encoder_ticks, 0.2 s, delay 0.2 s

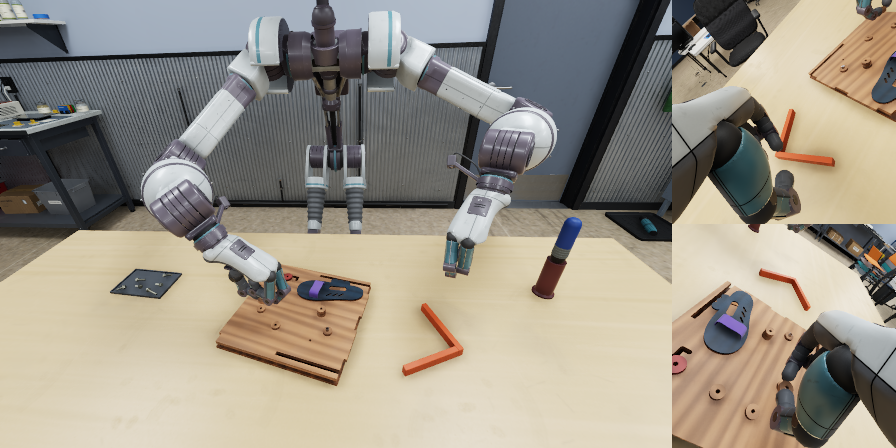R joints 73 30 -48 82 76 -72 -41, 781 -83 75, -1 -1 -100, 26 97 -1, 4, tips 24 39 133, 27 73 136, 9 55 80. L joints 62 60 -41 104 66 -59 3, 722 331 134, -1 0 -100, -87 50 1, 16, tips 24 -33 133, 26 -84 135, 9 -54 93. Torso joints 467. Base. Camera 1233 127 550, -85 -9 -52, -8 100 -3
2876,2393,1499,2985,2918,1234,1576,4,24,39,133,27,73,136,9,55,80,2755,2732,1580,3236,2798,1372,2079,16,24,-33,133,26,-84,135,9,-54,93,467,0,0,2048

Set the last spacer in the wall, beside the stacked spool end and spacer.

2927,2276,1475,2859,2878,1250,1570,0,25,43,132,28,70,134,9,55,80,2754,2732,1580,3237,2799,1373,2079,16,25,-32,133,26,-83,135,9,-54,93,467,0,0,2048
